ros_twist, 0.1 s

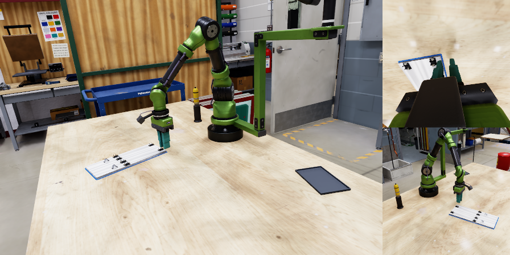R 317 27 45, 0 0 -100, -25 97 0, 18. Camera 621 1013 473, -38 -86 -33, -90 43 -8

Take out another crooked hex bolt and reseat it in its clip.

twist: {linear: {x: 0.046, y: -0.044, z: -0.010}, angular: {x: 0.00, y: 0.00, z: 0.00}}
gripper: {position: 0.018}
